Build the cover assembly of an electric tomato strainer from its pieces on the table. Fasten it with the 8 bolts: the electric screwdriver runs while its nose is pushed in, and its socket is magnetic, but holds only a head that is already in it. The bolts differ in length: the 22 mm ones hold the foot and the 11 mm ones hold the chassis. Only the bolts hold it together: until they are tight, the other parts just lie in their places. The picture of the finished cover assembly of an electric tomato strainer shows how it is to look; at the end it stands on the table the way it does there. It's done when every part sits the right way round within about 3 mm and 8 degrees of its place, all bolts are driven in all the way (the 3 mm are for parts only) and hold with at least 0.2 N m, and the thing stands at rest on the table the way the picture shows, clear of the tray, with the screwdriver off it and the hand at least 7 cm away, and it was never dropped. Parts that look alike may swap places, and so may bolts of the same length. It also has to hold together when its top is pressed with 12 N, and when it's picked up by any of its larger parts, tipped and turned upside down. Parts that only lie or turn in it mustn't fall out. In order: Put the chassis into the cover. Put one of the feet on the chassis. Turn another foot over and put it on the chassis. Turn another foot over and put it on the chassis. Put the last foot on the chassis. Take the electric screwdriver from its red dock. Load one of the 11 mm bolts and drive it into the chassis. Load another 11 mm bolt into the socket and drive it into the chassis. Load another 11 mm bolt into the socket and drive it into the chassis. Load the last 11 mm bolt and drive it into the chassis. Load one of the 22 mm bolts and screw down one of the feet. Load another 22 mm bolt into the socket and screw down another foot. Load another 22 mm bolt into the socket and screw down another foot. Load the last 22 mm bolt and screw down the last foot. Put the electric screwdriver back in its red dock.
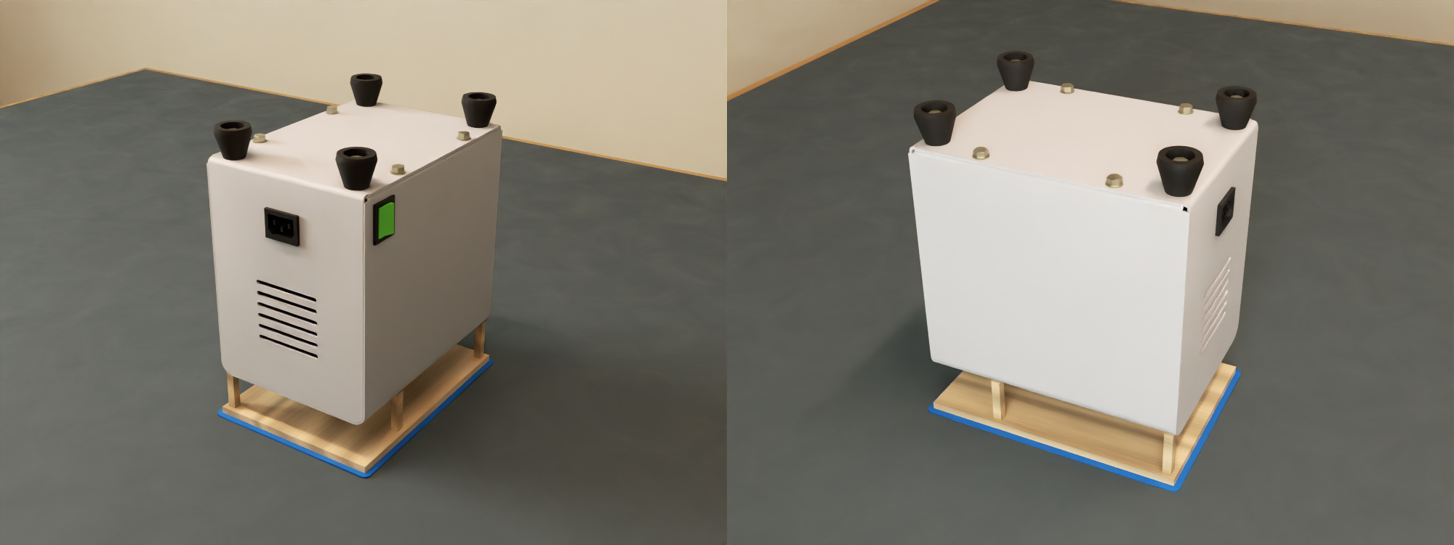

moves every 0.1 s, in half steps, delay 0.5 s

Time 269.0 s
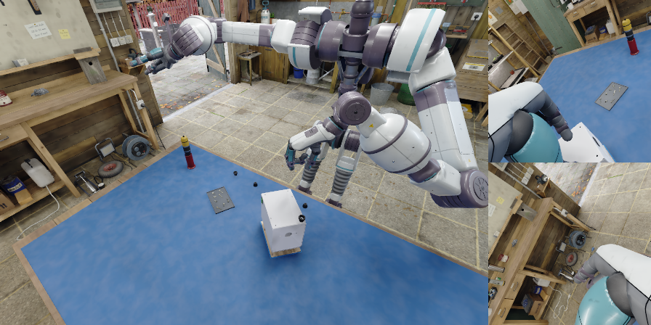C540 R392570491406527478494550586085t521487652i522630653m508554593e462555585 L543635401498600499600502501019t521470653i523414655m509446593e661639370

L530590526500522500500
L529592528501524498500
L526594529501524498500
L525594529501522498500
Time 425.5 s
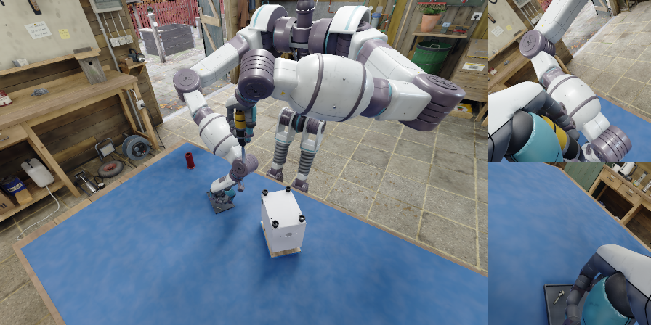C540 R466705424503600499402503520000t525550633i528567635m509555583e434594499 L494601406500600500553500415027t522468653i534422654m509419654e612571384

hold
hold
hold
hold
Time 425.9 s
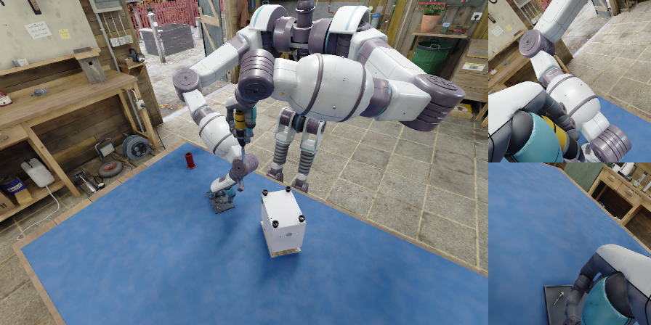C540 R466705424503600499402503520000t525550633i528567635m509555579e434594499 L493601406500600500553500415027t522468653i534422654m509419654e612571384

hold
hold
hold
hold
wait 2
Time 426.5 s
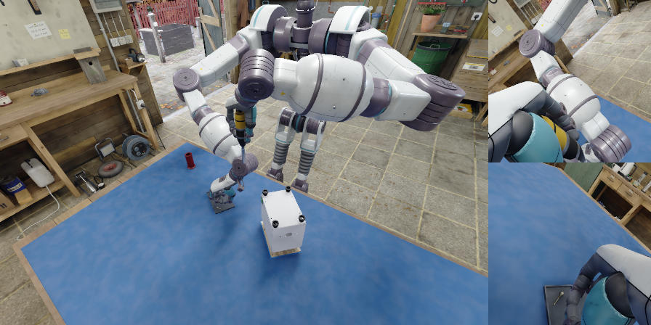C540 R466705424503600499402503520000t525550633i528567635m509556579e434594499 L494601406500600500553500415027t522468653i534422654m509419654e612571384

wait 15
Rt501504498
hold
R502496501501502498500
R502482501501506496500
R504468501502510492500
R508466500505518485500
R513476500507524479500
R515480498507526477500
R515480498508528475500
R515480500508528475500
R514482502508528475500 L501500503
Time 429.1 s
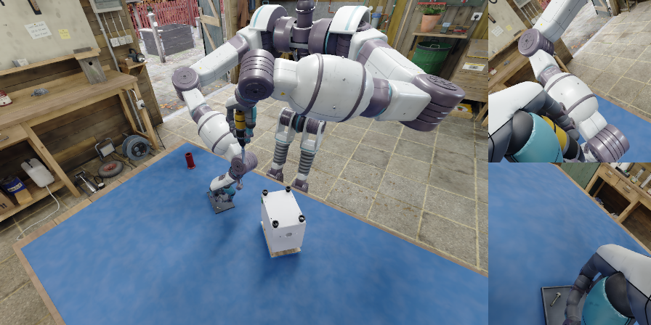C540 R466701424506600499403506524000t525550633i528567635m509556579e432592500 L494601406500600500553500415027t522468653i534422654m509419654e612571384

R514484502508528475500 L508510515
R514484502508528475500 L516522530
R516482503507528477500t501504499 L522536545e529514503
R516478501507526477500 L526546550
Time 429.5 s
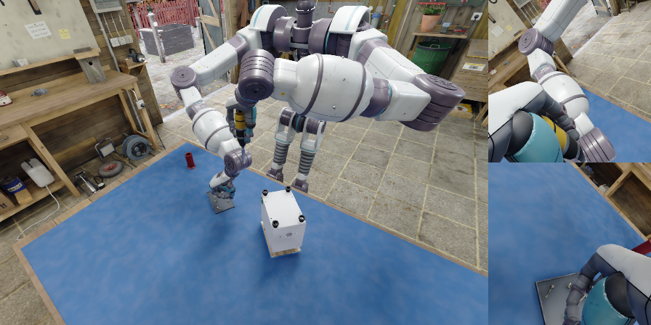C540 R471696424524597501413521545000t525550633i528567635m509556579e431594503 L494601406500600500553500415027t522468653i534422654m509419654e612571384

R516480503508526475500 L529550555
R516484503508528475500t500502499i500496497 L530550558
R516482503506528475500i500497498m500500502 L528546553e532518506
R516480503506528475500m500499503 L522542545501500503500
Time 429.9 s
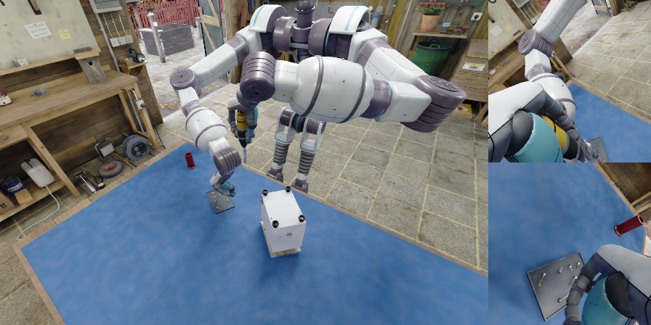C540 R474693424539592500427531561000t525550633i528567635m509556579e430596505 L495604409500600500554500416027t522468653i534422654m509419654e614572385

R515482505508528475500m500499504 L515536526
R515484505508528475500 L509530511
R515484505508526475500 L502516501
R515484505506528475500m500500501
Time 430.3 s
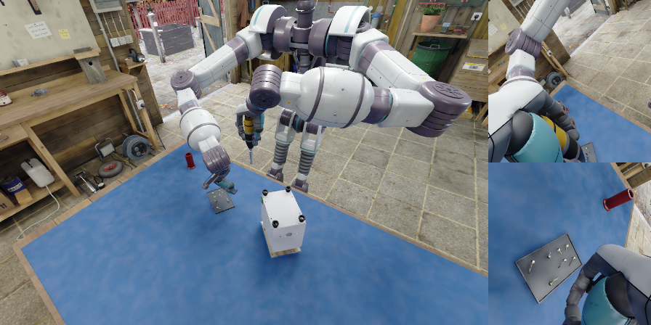C540 R479688425556583494450539577000t525550633i527567635m509556579e428600510 L502616422500600499554500416027t522468653i534422654m509419654e623578386

R516484503505528476500
R518484503508528475500
R518484503508528475500
R517488505506528475500
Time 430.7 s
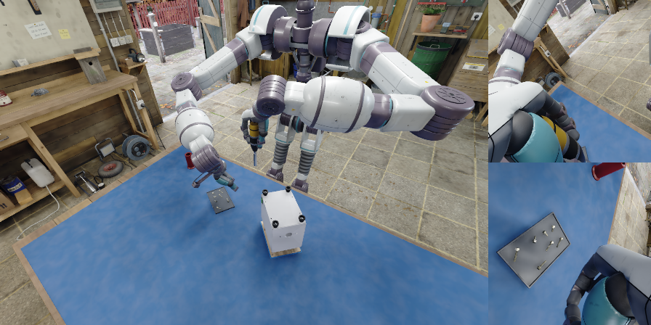C540 R482684425566574486472541587000t524550633i528567635m509555583e428603514 L505623427499600499554500416027t522468653i534422654m509419654e625580387

R518486503506526475500
R518484503506528475500
R518482502506528475500
R518482503506528475500
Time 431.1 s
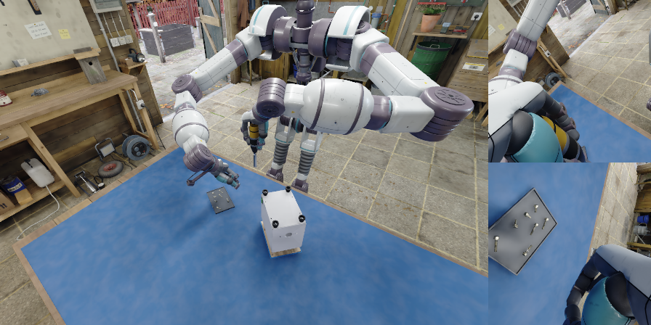C540 R486680425574563475498540592000t524550633i528567635m509554584e426607520 L504624426499600500554501416027t522468653i534422654m509419654e626581387

R517482505506528475500
R519484506506528475500e496520545
R519484506505528476500
R519484506505528476500
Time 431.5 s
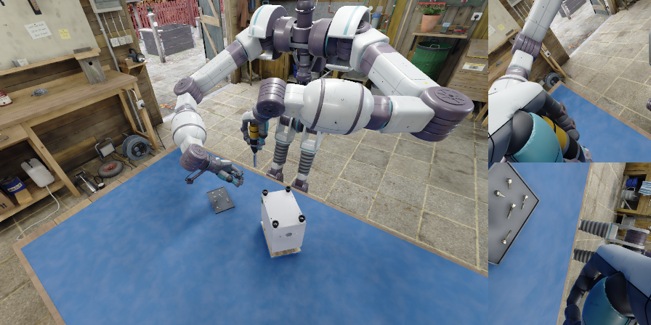C540 R491676425577549460527532591000t524550633i528567635m509554584e426614530 L504624426499600500554501416027t522468653i534422654m509419654e626581387

R521484507506528475500
R522482505506526475500
R522484505506526475500
R524484505506528475500
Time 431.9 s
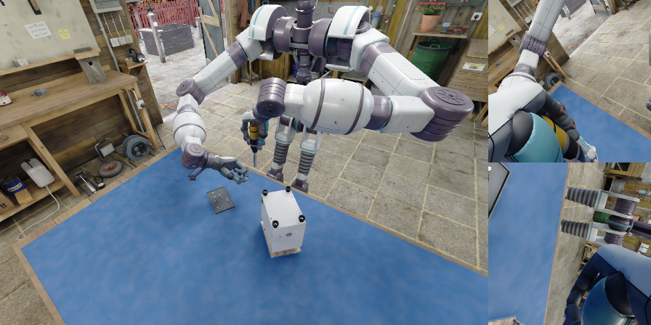C540 R495672425576539448548522585000t524550633i528567635m509554584e425618537 L504624426499600500554501416027t522468653i534422654m509419654e626581387

R521484507505528476500
R517484507505526478500
R515488505503520482500 Li498514496
R513494504502514488500
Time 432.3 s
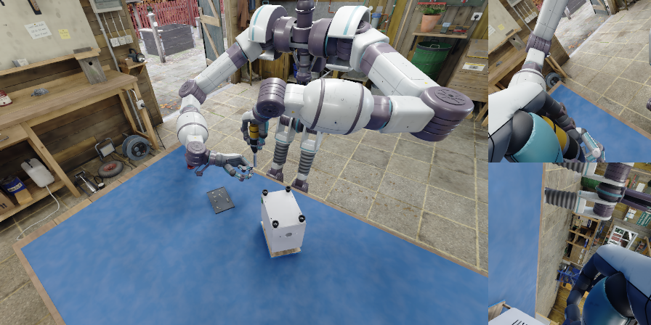C540 R499667426568529433569506572000t524550633i528567635m509554584e426624549 L504624426499600500554501416027t522468653i534422654m509419654e626581387

R506496500
R502498501499502497500 L500498500
Lt502470491i497513496
Lt502471491
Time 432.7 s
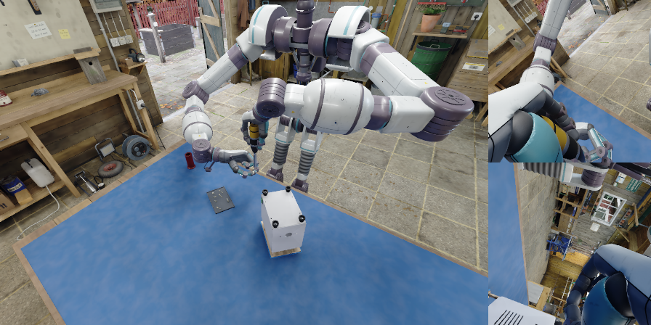C540 R502664426559522423580493559000t524550633i528567635m509554584e428628558 L504624426499600500554501416027t522468653i534422654m509419654e626581387

Lt502472491i497512496
Lm499516493
hold
hold
